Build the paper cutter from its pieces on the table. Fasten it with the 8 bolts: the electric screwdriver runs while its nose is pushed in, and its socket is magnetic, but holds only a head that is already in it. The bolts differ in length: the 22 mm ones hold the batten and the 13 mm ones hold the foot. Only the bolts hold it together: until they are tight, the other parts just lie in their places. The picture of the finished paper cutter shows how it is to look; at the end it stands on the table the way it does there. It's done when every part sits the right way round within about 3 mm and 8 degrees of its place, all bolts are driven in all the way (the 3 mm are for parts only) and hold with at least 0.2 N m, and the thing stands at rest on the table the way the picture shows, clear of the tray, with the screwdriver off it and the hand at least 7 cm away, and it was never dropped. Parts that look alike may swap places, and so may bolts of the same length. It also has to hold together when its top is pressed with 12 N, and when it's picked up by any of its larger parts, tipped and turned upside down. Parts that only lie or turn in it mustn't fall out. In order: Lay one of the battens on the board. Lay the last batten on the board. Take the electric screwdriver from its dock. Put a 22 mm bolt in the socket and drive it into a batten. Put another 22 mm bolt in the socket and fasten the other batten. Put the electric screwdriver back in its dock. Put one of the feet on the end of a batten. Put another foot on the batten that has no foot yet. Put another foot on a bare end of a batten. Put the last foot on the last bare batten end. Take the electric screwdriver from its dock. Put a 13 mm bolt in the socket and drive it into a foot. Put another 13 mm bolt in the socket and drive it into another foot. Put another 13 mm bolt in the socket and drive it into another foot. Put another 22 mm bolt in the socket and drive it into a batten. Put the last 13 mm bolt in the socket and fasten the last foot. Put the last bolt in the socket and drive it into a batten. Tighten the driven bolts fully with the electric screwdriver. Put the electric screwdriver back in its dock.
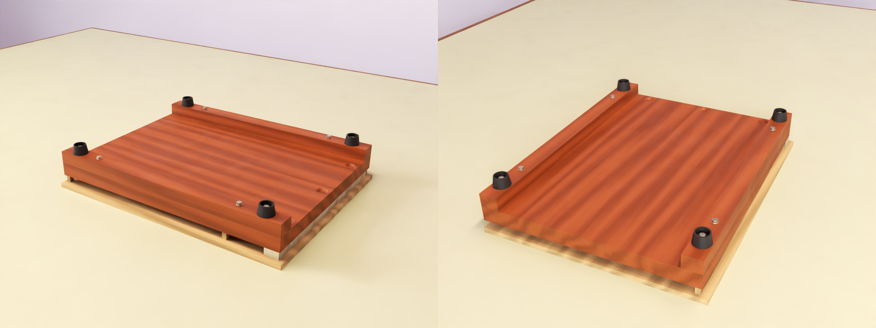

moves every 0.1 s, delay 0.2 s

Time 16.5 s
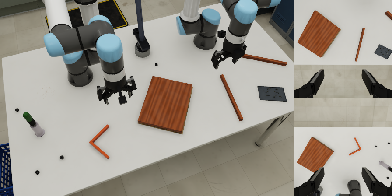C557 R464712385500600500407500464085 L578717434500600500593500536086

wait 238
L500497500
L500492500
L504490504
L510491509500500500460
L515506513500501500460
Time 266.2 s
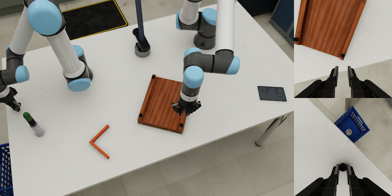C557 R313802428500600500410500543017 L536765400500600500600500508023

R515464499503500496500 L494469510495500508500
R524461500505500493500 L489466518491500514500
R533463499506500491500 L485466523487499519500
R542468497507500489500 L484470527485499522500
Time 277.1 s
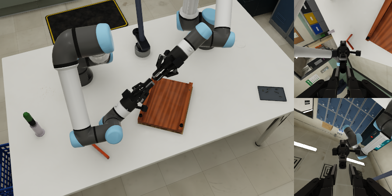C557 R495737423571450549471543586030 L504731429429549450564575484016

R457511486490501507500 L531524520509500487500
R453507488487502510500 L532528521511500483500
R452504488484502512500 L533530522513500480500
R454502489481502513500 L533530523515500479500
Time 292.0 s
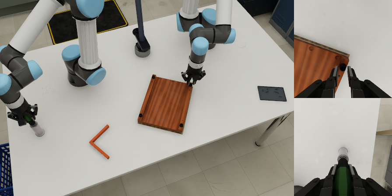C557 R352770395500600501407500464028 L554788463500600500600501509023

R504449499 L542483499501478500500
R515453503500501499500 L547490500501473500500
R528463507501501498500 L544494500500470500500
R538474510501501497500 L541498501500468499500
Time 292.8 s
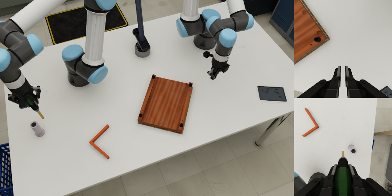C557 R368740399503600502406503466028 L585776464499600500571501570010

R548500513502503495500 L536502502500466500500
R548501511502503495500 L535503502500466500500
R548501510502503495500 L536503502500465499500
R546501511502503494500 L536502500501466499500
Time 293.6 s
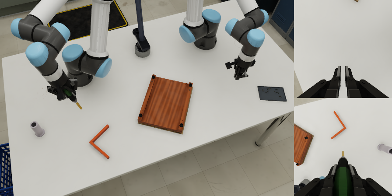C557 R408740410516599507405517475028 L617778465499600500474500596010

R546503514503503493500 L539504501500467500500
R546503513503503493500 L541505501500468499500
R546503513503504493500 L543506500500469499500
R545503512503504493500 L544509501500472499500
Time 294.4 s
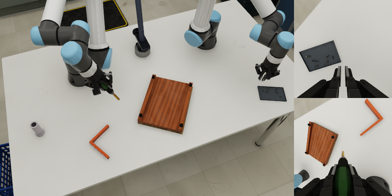C557 R448743422533594513407535487028 L654783466499600500406499534010

R543504510504503494500 L506514499
R544504511503503493500 L500506499
R547505512503503493500 L499502500
R547504513504503493500
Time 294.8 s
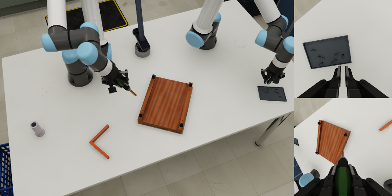C557 R466744428541590517410542494028 L662791467499600500403499523010

R546504513504503493500
R547504513504504493500
R548505513503504494500
R547506513503503494500
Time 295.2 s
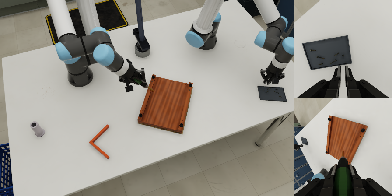C557 R487746433549585520413550500028 L661792467500600500403500524010

R545506514504502494500
R546506514504502494500
R548506515503503494500
R549505515503503495500
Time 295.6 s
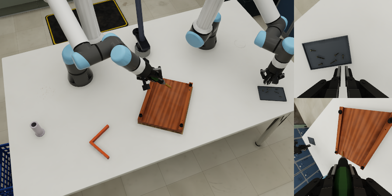C557 R507749439555580522417555507028 L661792467500600500403500524010

R548504514503502495500
R547504513503501495500
R549505512503502495500
R549506512502502495500
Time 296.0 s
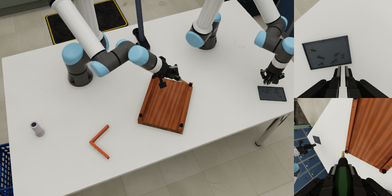C557 R528751446560576524420559512028 L661791467500600500403500524010

R549508513502501496500
R542508513501501497500
R533507511501501497500
R522506507
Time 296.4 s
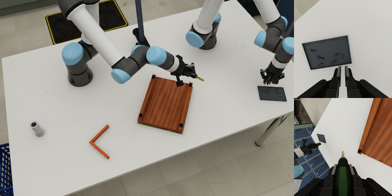C557 R549754452564573525423562516028 L661792467500600500403500524010

R513506503
R506503501
hold
hold
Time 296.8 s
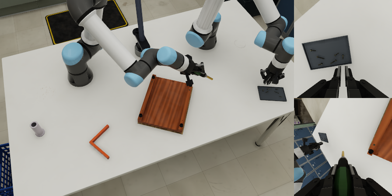C557 R560757455565571526424563517028 L661792467500600500403500524010

hold
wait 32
L500501500
L500509498500501500500
L499519496500502500500
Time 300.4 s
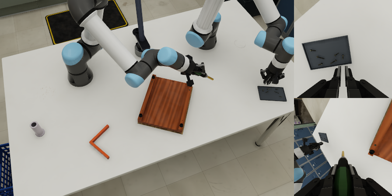C557 R560757455566571525425564517028 L661792467500600500403500524010

L499522496500503500500
L499518496
L500513498
L500509499
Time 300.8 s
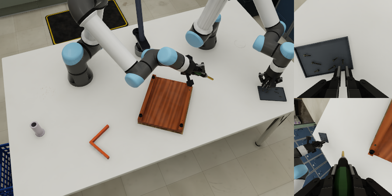C557 R560757455566571525425564517028 L661799465500600500404500527010

L501506500
L500504500
L500502500
L500502500500500500491
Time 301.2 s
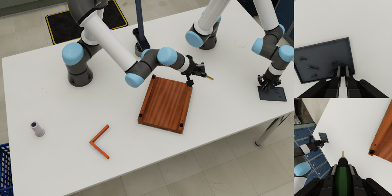C557 R560757455566571525425564517028 L661803465500600500404500527010

hold
hold
hold
hold
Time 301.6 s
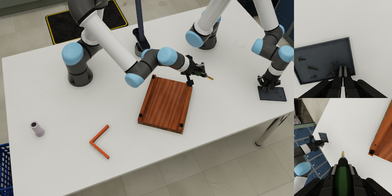C557 R560757455566571525425564517028 L661803465500600500404500527002

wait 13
L500499500
L500494500
L499486500500501500500
L496477501499503502500
L489472501498506504500
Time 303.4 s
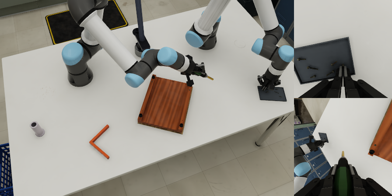C557 R560757455566571525425564517028 L661802465500600500404500527002

L476471503497511507500
L464476505496515509500
L458483505494518511500
L456490505493519513500
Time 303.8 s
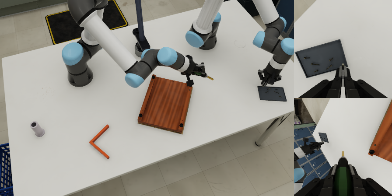C557 R560757455566571526425564517028 L656791466495600497407496536002

L456495504491520513500
L456498503490521513500
L455501503489521513500
L455502503488521512500
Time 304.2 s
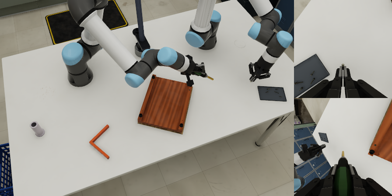C557 R560757455566571526425564517028 L637786468477597490422488562002

L455502502487519511500
L454501502487517510500
L454502501487515509500
L456502500490512507500
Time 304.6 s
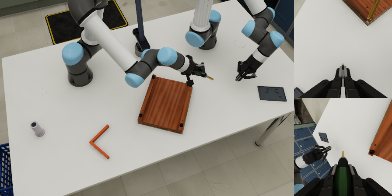C557 R560757455566571526425564517028 L617786468458589484447490584002

L461502499493508505500
L470502497496504503500
L479501497
L488500498
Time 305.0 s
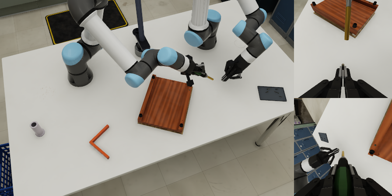C557 R560757455566571525425564517028 L599787468447582479463499593002

hold
hold
hold
hold
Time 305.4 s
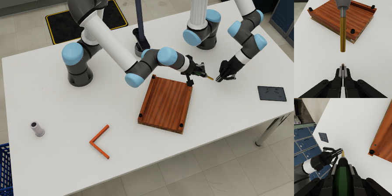C557 R560757455566571525425564517028 L593787467445581479465500593002

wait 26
R504503502
R511508504
R513510504
R510507503
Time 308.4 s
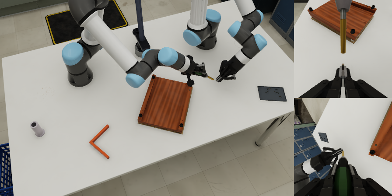C557 R562759456566571526425563517028 L593787467445581479464500593002

R506505503
R503504502
R502502501
hold
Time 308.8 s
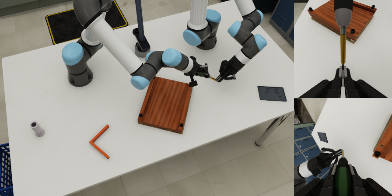C557 R566762457566571526425564517028 L593787467445581479464500593002

hold
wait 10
R500500499
R501501499
hold
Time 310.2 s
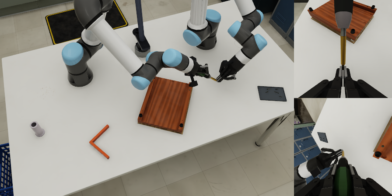C557 R566762458566571525425564517028 L593787467445581479464500593002

R501501501
hold
hold
R501500501494494498500
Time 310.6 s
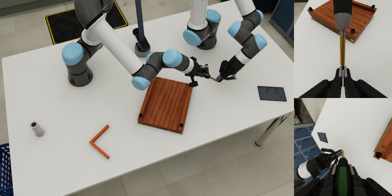C557 R566763457566571525425564517028 L593787467445581479465500593002

R501500501485484495500
R501501500478476492500
R501501500475472491500
R500501500475472491500
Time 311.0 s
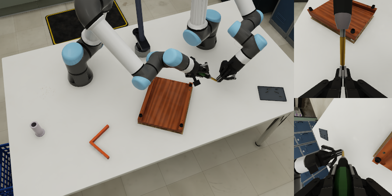C557 R566763458566571525427569495028 L593787467445581479464500593002

R500501501475474491500
R501501500477475492500
R501501501478477493500
R501501501484483495500
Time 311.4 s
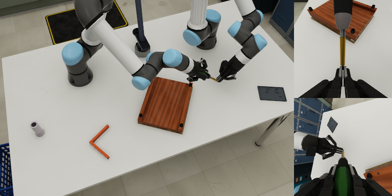C557 R566763458566571525451566443028 L593787467445581479464500593002

hold
R501501500
R500501500500500500500
hold
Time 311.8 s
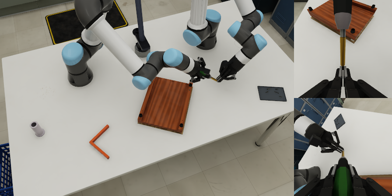C557 R566763458565572525468556424028 L593787467445581479465500593002

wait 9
R500502501
hold
hold
hold
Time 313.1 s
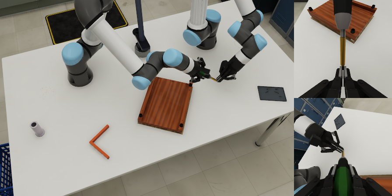C557 R566763458565572525468556424028 L593787467445581479464500593002

R501500500
R501501500506506502500
R502501501515516506500
R501501501522524508500
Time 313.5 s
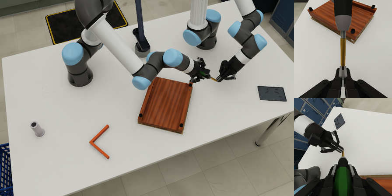C557 R566763458565572525467557425028 L593787467445581479464500593002

R500500500525527509500
R501500500525527509500
R501501501524526509500
R501501501523525508500
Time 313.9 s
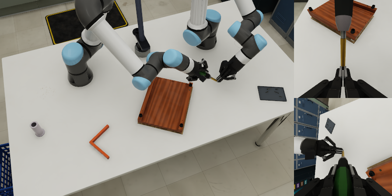C557 R567763458565571525438570464028 L593787467445581479465500593002

R500501501521523507500
R500501500516517505500
R501501500508508503500
hold
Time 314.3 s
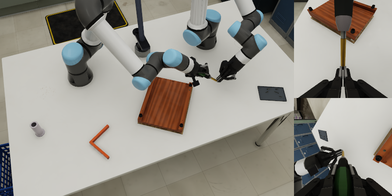C557 R567763458566571525425565512028 L593787467445581479465500594002

hold
hold
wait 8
L499499499500500500514
L499499499500500500510
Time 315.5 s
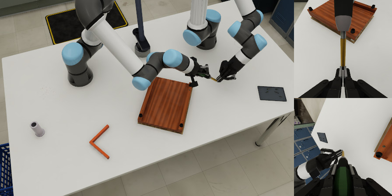C557 R567763458566571525425564518028 L593787467445581479465500593002

L500500500
hold
hold
hold
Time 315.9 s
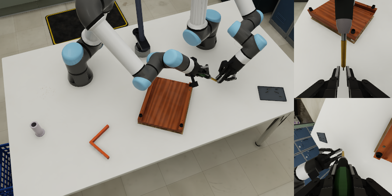C557 R567764458566571525425563517028 L593787467445581479465500593016

hold
hold
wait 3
R500499500
hold
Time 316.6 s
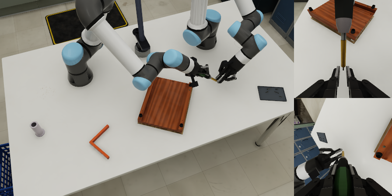C557 R567764458566571525425563517028 L593787467445581479464500593016

hold
hold
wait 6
R497497499 L502496501
R494493498 L505492502
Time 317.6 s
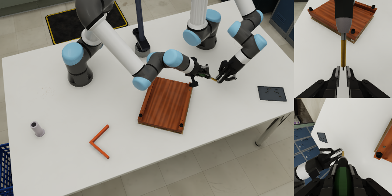C557 R567764458566571525425563517028 L593787467445581479465500593016

R486488498499499500500 L513488502498503499500
R477484499498499502500 L521486502496507497494
R468483502497498504500 L528487501492515493500
R462484505495496507500 L530492499488523490500
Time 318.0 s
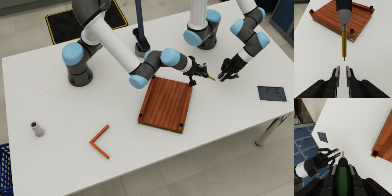C557 R562760457565571525424563516028 L597783468446581479467503594016

R461484508493495510500 L529496497486528488500
R463483512491494512500 L526497497486530487500
R465483514490493513500 L524498497486532487500
R466484513490492514500 L523498496486533487500
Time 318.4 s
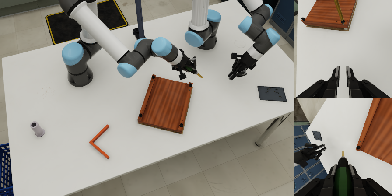C557 R546753460556580522417556506028 L609780468452586481504523597016

R468486513491491515500 L522498495487533487500
R470487515491491515500 L521499496488533487500
R470490517491491515500 L521500496489533488500
R471492515492491515500 L520501496490533488500
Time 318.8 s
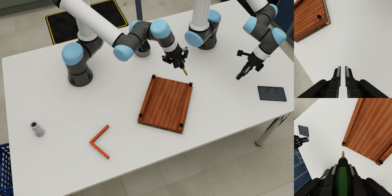C557 R532747465536592515408538489028 L619779466461591485555536576010

R470496514493491515500 L521501496491534488500
R469498514494491514500 L521501496492535489500
R466502514495492512500 L521502496492535490500
R465506514496494511500 L520502496493535490500
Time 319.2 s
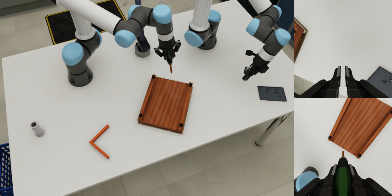C557 R518745472515599507405516473028 L629780464470595489589531532010

R469512512497496508500 L520502497494535490500
R476517508498497505500 L521502496495536490500
R485516505 L521503496496536490500
R494512503500500502500 L521503496497536491500
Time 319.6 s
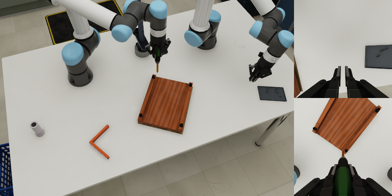C557 R504749477501600502407502464028 L638780463480598493596518477010

R498507501500500501500 L523503496497536492500
L524504496498535492500
L525506496500535492500
L527510495500534492500
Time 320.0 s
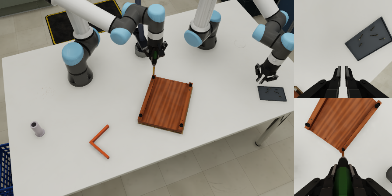C557 R501754478499600501407500464028 L648782461490599496571505430010

L525515495500527494500
L520520496501518496500
L513519498501510498500
L507513499
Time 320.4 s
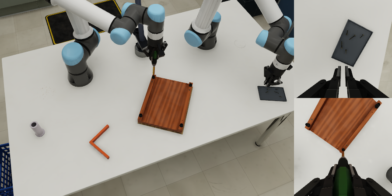C557 R502754478499600501407500464028 L659787459498600500533500406010

L503507500499500499500
hold
L500500500
hold
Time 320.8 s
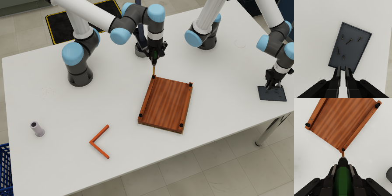C557 R502754478499600501407500464028 L662792459500600500527500404010

hold
hold
hold
hold
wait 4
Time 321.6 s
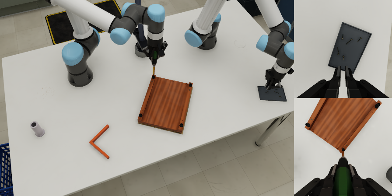C557 R502754478499600501407500464028 L662792459500600500528500404010

hold
hold
hold
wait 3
R500501500
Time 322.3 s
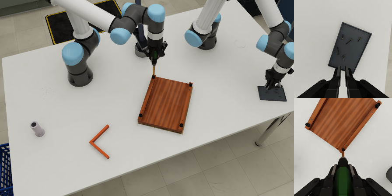C557 R502754478499600501407500464028 L662792459500600500528500404010

R499504499
R499505498
R500504499
R500502500
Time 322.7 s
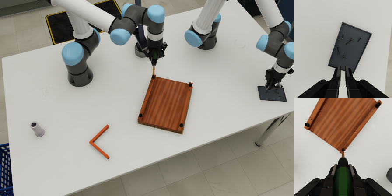C557 R501755478499600501407500464028 L662792459500600500528500404010

R500501500
hold
hold
hold
